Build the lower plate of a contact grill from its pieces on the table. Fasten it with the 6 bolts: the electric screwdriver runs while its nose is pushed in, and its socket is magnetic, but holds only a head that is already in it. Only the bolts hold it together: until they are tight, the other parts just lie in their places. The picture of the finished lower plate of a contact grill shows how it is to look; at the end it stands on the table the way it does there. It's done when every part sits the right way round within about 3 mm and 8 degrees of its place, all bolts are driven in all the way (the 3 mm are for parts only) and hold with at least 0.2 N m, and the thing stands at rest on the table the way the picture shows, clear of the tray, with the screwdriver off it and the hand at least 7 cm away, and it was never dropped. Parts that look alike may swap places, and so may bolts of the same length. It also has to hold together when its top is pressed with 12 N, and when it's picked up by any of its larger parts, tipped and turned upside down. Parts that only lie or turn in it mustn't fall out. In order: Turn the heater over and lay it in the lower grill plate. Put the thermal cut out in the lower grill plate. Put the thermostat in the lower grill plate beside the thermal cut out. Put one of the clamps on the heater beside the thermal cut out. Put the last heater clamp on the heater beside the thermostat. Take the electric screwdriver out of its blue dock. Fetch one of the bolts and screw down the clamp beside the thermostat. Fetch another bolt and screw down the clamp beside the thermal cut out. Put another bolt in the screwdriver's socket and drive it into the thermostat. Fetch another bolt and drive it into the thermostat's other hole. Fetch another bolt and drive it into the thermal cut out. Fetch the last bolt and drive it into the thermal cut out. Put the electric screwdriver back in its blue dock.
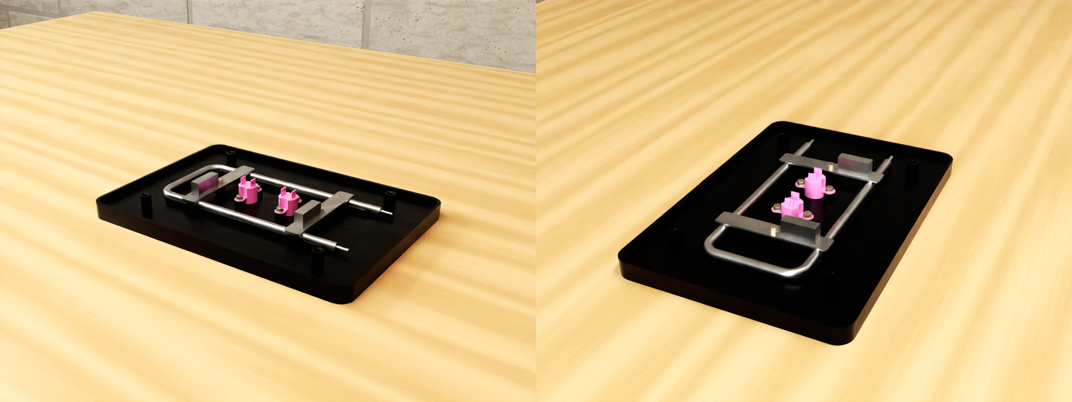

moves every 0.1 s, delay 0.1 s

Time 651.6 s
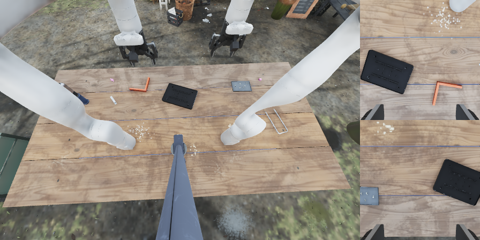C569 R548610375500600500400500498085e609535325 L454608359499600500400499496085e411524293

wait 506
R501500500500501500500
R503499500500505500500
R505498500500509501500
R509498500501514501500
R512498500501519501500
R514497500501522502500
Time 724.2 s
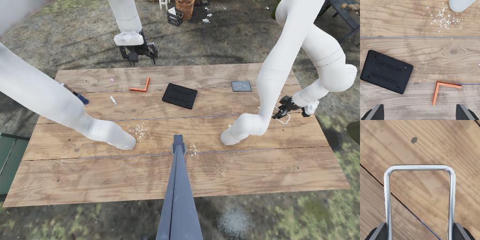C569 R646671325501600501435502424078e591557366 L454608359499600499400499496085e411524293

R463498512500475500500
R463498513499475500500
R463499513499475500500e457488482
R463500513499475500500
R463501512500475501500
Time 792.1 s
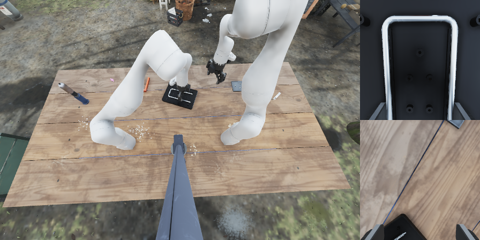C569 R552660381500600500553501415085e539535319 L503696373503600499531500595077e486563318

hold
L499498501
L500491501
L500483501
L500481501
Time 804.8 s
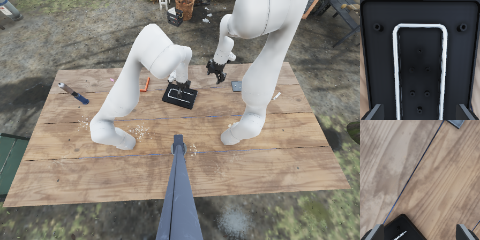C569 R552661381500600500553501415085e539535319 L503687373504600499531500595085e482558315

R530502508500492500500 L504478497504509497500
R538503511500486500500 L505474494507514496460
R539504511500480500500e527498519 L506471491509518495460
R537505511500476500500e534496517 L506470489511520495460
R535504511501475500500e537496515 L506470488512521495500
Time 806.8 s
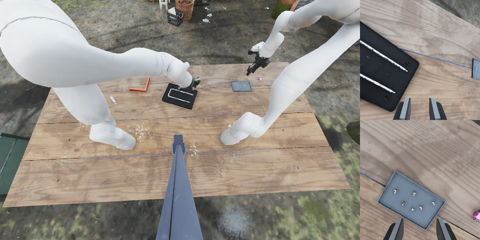C569 R625668403499600500583501556043e609542341 L517653359534586537588457518024e449531289

R533509512500476500500
R532509512500476500500
R531509511500476500500
R532511510500476500500
R533514509500476500500
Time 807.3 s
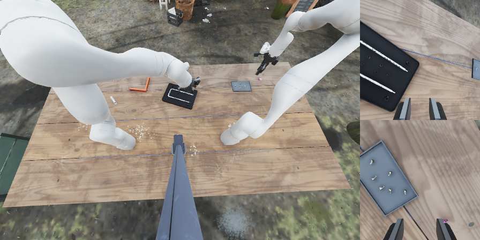C569 R642672409500600499550501587043e623551344 L517653359535586537588457518024e449531289

R532519509500477500500
R527523508500482500500
R519528507501489500500
R511525505501495500500
R505519501
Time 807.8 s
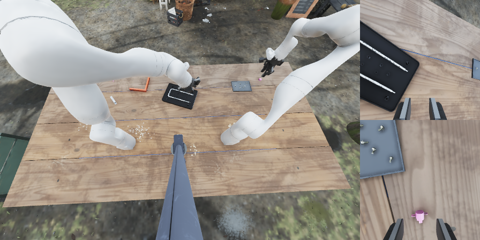C569 R657683413499600499516501599043e636563348 L517653359535586537588457518024e449531289

R501510500
hold
hold
hold
hold
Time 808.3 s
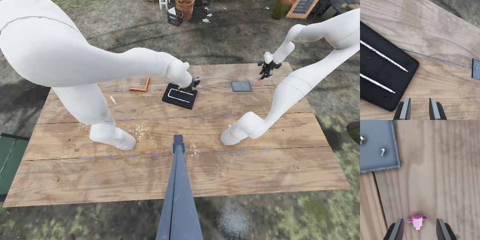C569 R658688413499600500515500599043e637566350 L517653359535586537588457518024e449531289

hold
R500500500
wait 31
R500501500
R500504500
R500506499
R500507498
R501506498
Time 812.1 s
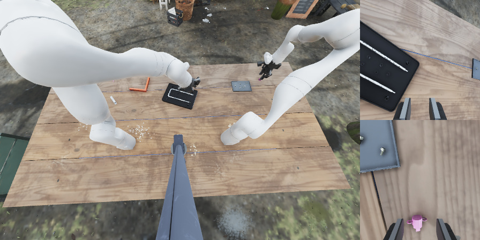C569 R658690413499600500516500599043e638567350 L517653359535586537588457518024e449531289

R500506498
R500506498
R500506499
R500507499
R500506500
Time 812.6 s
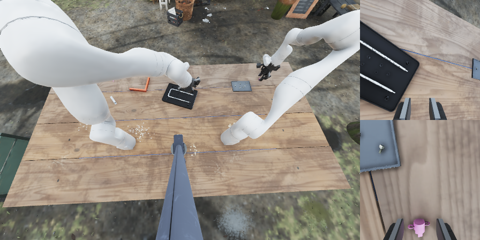C569 R658692413499600500515500599043e638568350 L517653359535586537588457518024e449531289

R500506500
R500505500
R499505499
R500503500
R501502500
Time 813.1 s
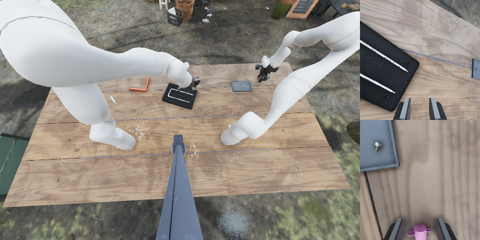C569 R658696412499600500516500599043e639569351 L517653359535586537588457518024e449531289

R501501500
hold
R500500500500500500460
R500500500500500500460
R500500500500500500460
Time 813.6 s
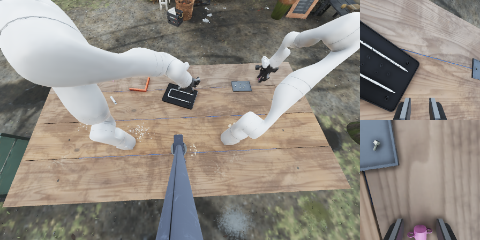C569 R658697412499600500516500599043e639570351 L517653359535586537588457518024e449531289

R500500500500500500460
hold
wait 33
R500498500
R500491500
R498481500500501500500
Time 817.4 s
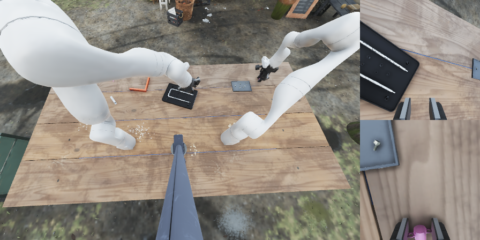C569 R658696412499600500515500599030e639570351 L517653359535586537588457518024e449531289

R494468498499505502500
R488461495498509504500
R480458493497515506500
R472461491495520509500
R465470488494523510500
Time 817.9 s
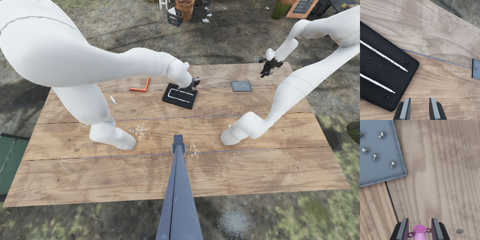C569 R654680410495600498528503596030e635561346 L517653359535586537588457518024e449531289

R462477486493523510500
R458484485492523509500
R456488485491523509500
R456493484490522509500
R456496483490522508500
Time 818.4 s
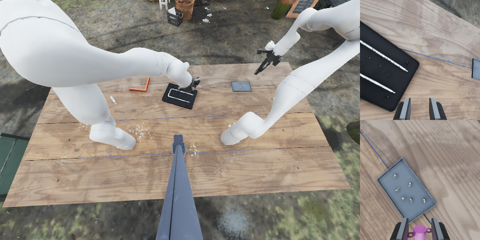C569 R633668403476597492563521575030e628554344 L517654359535586537588457518024e449531289

R454496484489522508500
R453496484488521508500
R455497485488521508500
R456498486487521507500
R459497486486520506500
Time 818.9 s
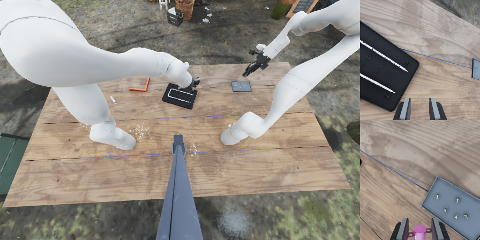C569 R612666396460591486581541542030e623550343 L517654359534586537588457518024e449531289

R460498485486520506500
R459498485485520506500e496499501
R457498485484519506500
R457498486483518506500
R459498486483518506500
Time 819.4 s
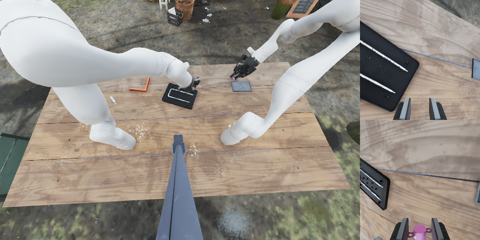C569 R587665387443580481582556493030e618549345 L517653359535586537588457518024e449531289

R459498485483517506500
R458497484482517505500
R457497485481516505500
R457497485480515504500
R456497485480515504500
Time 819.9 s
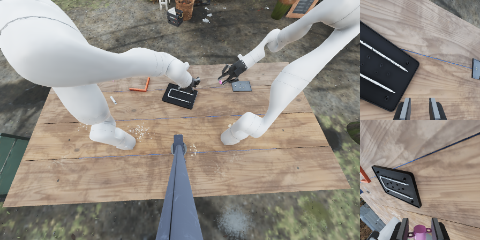C569 R567664380431569477570555454030e614549349 L517653359535586537588457518024e449531289

R455497486480514504500
R456499485479513504500
R457500484479512504500
R457501484482511504500
R458502485485508503500
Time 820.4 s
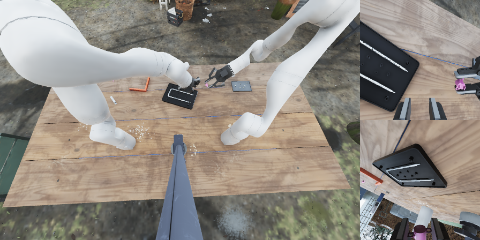C569 R541663371419552473548532419030e609553356 L517653359534586537588457518024e449531289

R463503488491505501500
R470503491496503501500
R479504493
R487505495500500500500
hold
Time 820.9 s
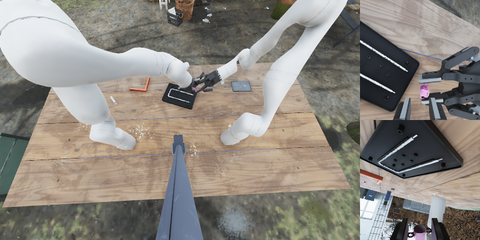C569 R523665365415545472540520411030e604556362 L517653359534586537588457518024e449531289

hold
hold
hold
R500500500
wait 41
L501503501
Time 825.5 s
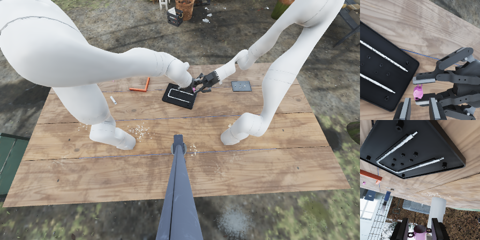C569 R522665365415546472540520411030e603556362 L517653359535586537588457518024e449531289

L502506502
L502508503
L502507503
L502508503
L502509503
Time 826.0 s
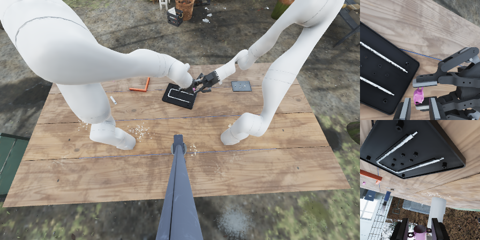C569 R522665365415546472540520411030e603556362 L518657360534586537588457518024e452532291

L502508503
L502506503
L502505503
L502505502
L501504501
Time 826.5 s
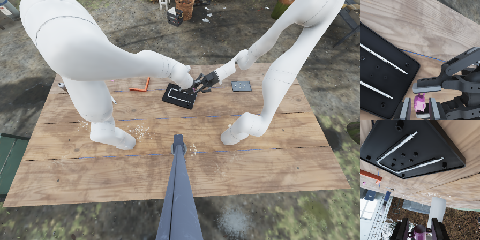C569 R522665365415546472540520411030e603556362 L519661362534586537588457518024e455534294

L501502500
L500501500
L500501500500500500476
hold
L500500500
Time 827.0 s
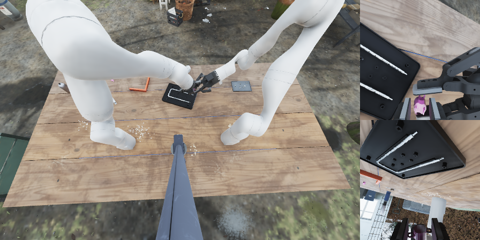C569 R522665365415546472540520411030e603556362 L519662362534586537588457518020e456534295

hold
hold
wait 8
R500500500500500500514
R500500500500500500512
hold
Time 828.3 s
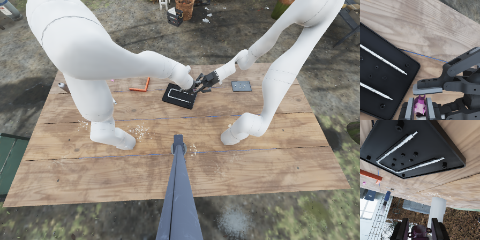C569 R522665365415545472540520411030e603556362 L519661362534586537588457518014e456534295

hold
hold
hold
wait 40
R505497502 L498494497
R512493505 L494488494
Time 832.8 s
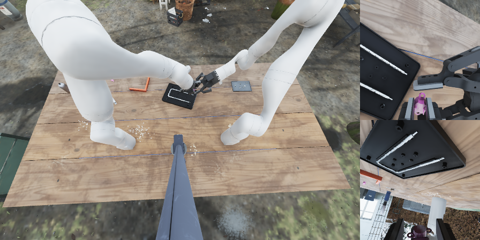C569 R522665365415545472540520411042e603556362 L519661362534586537588457518014e456534295

R523490509501500496500 L487486496499502502500
R531489510503500491500 L477491502497504506500
R533491511505500486500 L472504510494507510500
R530494510506500483500 L471520516492509512500
R528497510506499480500 L470533519490510514500e520514538
